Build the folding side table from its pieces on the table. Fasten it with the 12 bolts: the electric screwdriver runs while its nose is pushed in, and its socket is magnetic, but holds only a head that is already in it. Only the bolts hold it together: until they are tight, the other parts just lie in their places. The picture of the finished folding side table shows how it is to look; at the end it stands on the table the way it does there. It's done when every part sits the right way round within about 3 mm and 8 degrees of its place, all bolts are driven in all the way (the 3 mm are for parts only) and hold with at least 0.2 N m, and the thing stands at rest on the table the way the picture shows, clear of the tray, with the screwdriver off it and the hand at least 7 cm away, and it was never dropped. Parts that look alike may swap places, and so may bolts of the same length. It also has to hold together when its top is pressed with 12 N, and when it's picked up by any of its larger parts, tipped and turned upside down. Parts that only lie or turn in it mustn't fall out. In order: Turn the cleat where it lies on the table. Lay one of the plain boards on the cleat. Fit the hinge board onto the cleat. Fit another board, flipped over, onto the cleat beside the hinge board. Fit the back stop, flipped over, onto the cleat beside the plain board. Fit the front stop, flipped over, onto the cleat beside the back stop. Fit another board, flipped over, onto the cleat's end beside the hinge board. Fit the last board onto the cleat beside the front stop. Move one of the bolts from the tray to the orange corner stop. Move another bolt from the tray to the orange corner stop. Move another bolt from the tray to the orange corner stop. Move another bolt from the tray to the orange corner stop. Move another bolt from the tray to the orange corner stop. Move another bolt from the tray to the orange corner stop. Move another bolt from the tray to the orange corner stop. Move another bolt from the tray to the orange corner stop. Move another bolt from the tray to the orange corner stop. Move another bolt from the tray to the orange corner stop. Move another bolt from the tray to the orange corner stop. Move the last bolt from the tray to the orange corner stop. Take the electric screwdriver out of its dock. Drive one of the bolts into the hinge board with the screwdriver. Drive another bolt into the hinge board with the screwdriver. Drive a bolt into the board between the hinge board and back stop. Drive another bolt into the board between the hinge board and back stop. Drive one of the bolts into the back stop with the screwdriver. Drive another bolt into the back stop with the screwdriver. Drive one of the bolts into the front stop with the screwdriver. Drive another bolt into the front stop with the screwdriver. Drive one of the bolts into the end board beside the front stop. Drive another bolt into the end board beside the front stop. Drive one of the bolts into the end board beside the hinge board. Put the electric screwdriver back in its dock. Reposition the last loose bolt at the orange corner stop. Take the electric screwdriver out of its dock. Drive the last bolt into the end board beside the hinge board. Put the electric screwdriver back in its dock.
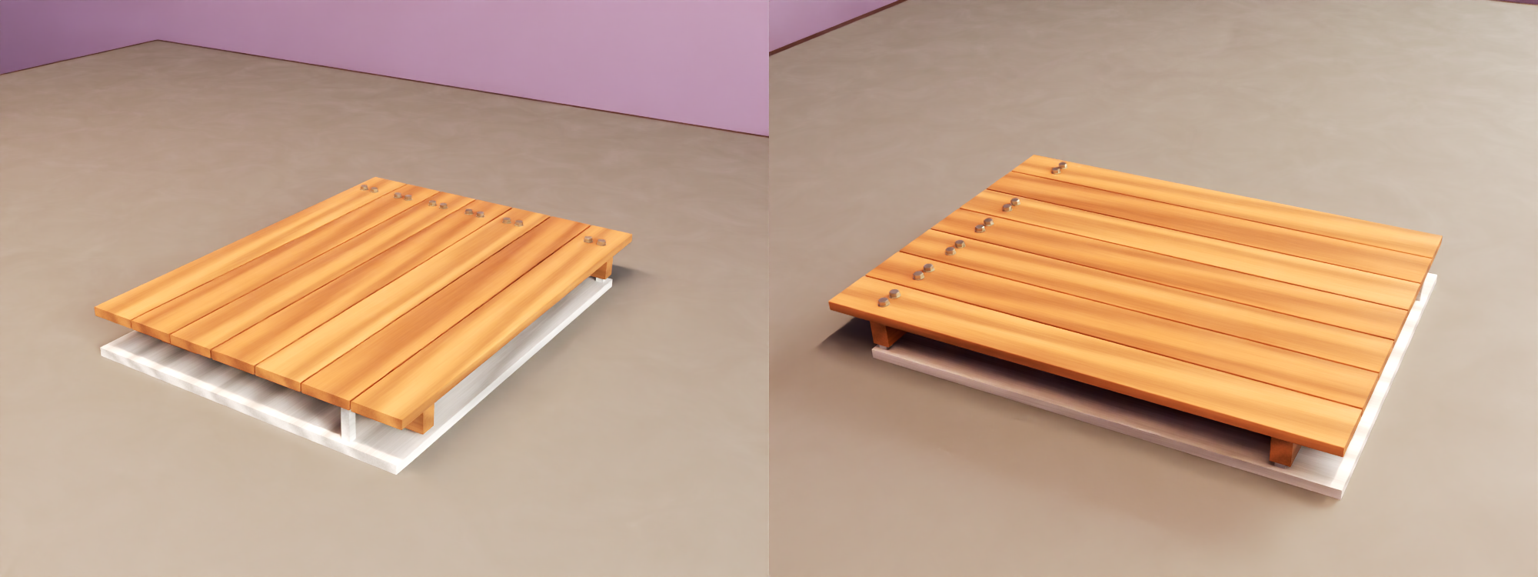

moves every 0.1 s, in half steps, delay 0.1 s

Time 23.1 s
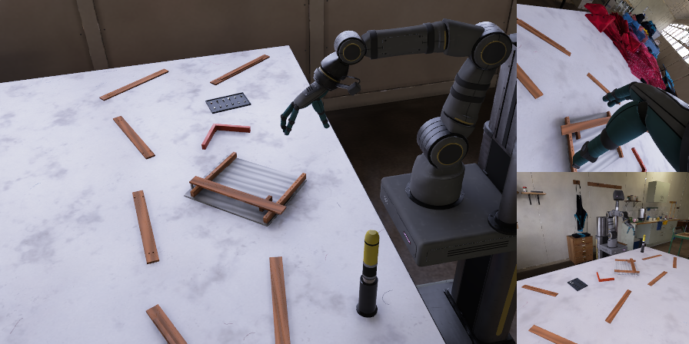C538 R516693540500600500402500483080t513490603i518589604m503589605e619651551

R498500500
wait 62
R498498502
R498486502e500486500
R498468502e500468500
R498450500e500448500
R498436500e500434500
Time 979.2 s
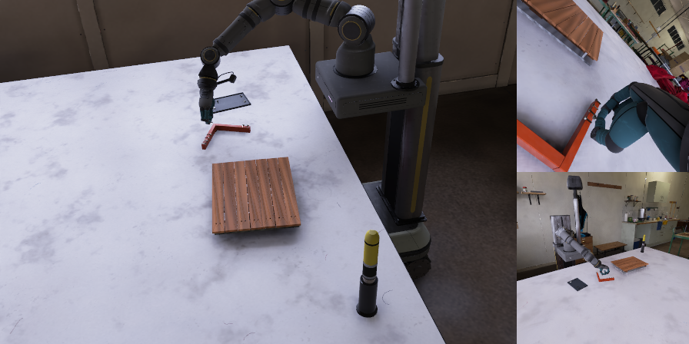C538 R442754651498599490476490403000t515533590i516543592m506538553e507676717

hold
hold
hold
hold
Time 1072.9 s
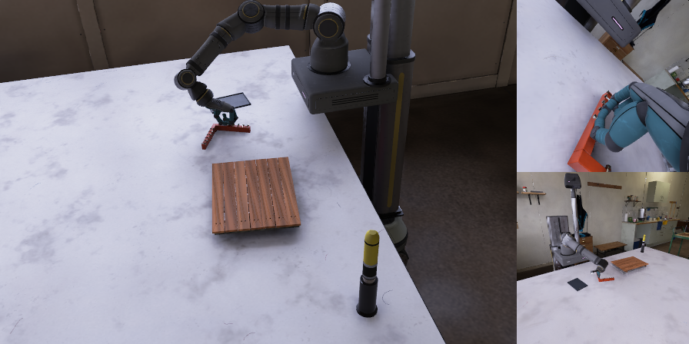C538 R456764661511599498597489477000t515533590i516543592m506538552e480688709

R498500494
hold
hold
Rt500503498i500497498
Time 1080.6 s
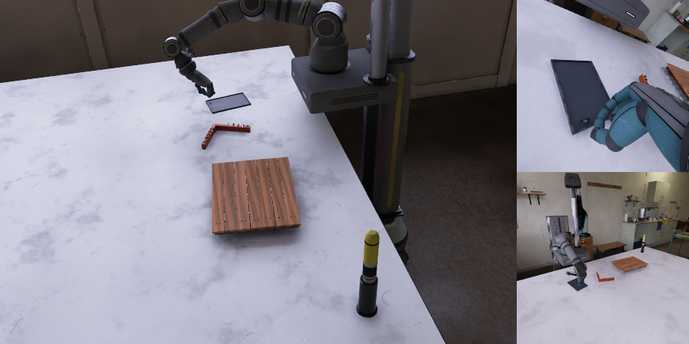C538 R435759706504598520575510435000t515533591i516544592m505536562e483682722

R496502506492572495500t500503498i501496497m500500498
R496506506491572493500t500504497i501494496m500500497
R496512506491570491500t501504498
R496520506491564491500m500500497
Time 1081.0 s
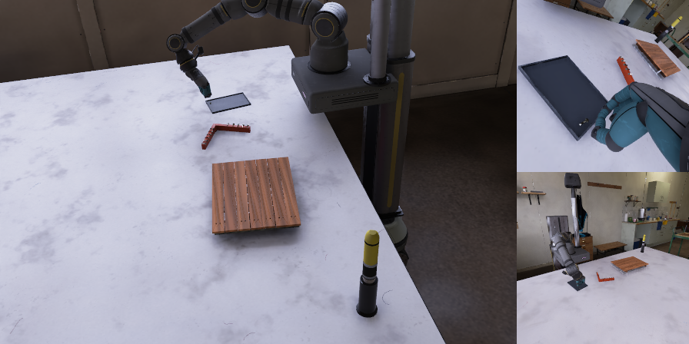C538 R435759706512598514550506414000t515534590i516543591m505536561e485681727

R496528506491552491500
R498534504494536494500m500500497
R500534502496520496500
R502530500m500500497
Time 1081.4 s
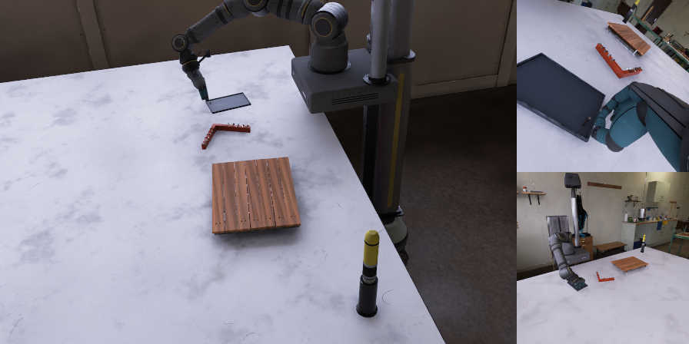C538 R434763707519598505522501402000t515534590i516543591m505536557e486683732

R506522500
R510514501m500500498
R512510503m500501498
R514508503
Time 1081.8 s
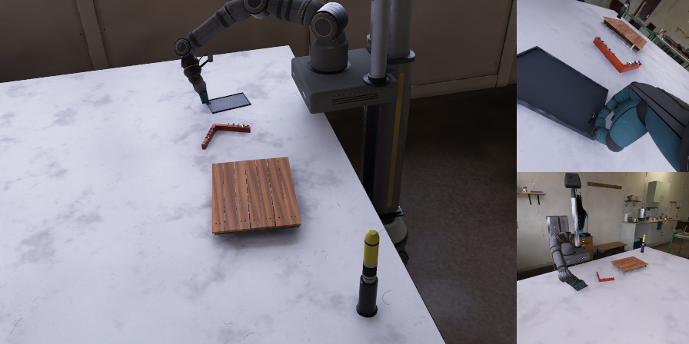C538 R435767707520598503518500402000t515534590i516543591m505537554e487685733

R514506503
R516504503
R518502503
R518502503e511490517
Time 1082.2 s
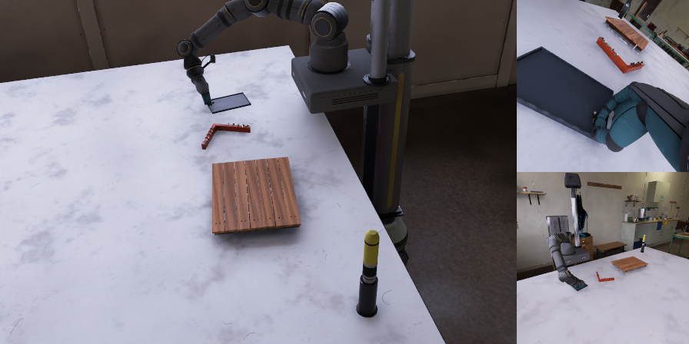C538 R438768707520598503518500402000t515534590i516542591m505538553e488683735

R516500503
R516500503
R512494503i501497498
R506482502t500500499i500502499m500499502
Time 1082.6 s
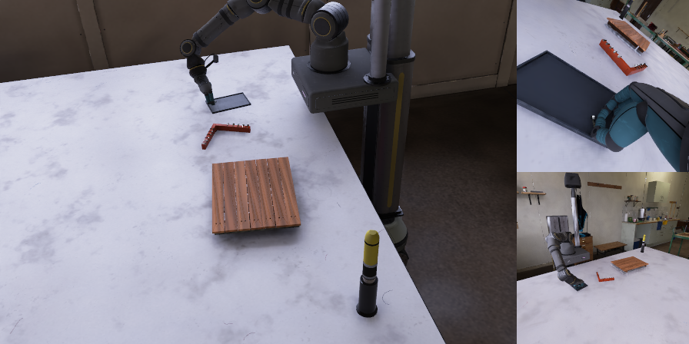C538 R440768708520598504518500402000t515534590i516542591m505538553e489681737

R500468500t500495500i499507500m500499507
R496452500t500493501i499509501m500500507
R496448500t500494501i499507501m500500505
R496452498m500501503
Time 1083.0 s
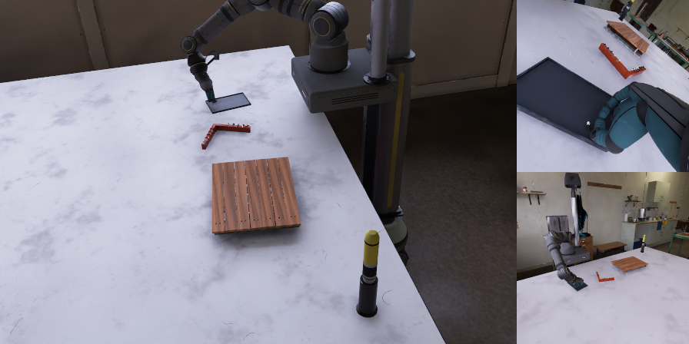C538 R440763708520598503518500402001t515529590i516550592m505537559e490678737

R498466498m500500502
R498480498m500500502
hold
hold
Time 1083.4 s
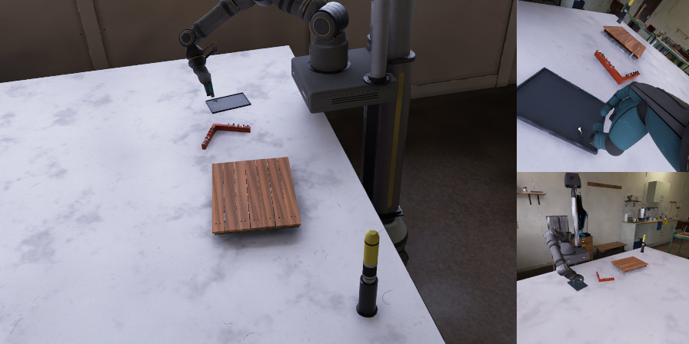C538 R440758708520598503518500402005t515527591i515552592m505537562e491675737

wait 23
R500500500500502500500
R500502502502508500500
R500504504504516500500
R500510506506528500500
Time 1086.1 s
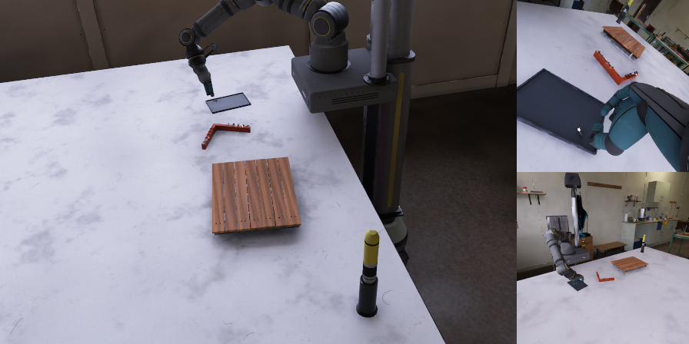C538 R440758707520598503517500401005t515527591i515552592m505537563e491675737

R503514508508536499500
R501518510508542499500
R501518512508544499500
R501518512510546499500
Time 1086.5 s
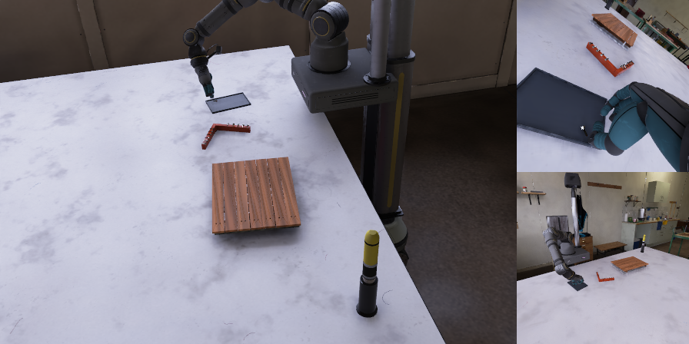C538 R440760709521598503498504400005t515527591i515552592m505537563e493672739

R501516512510546499500
R501516510510546499500
R503518512508542499500
R503522510506534500500
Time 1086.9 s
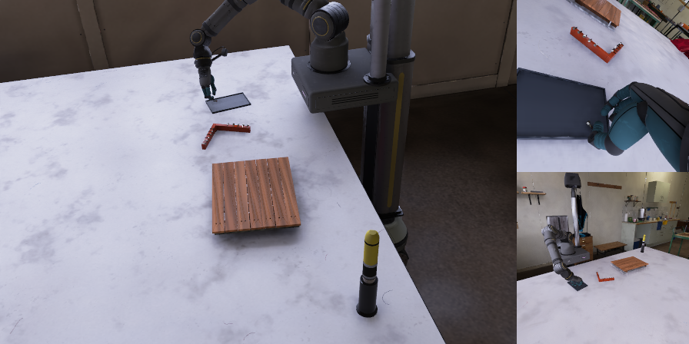C538 R440763710523597503477509403005t515527591i515552592m505537563e495669740

R500524506504524500500
R500522502
R500520500
hold
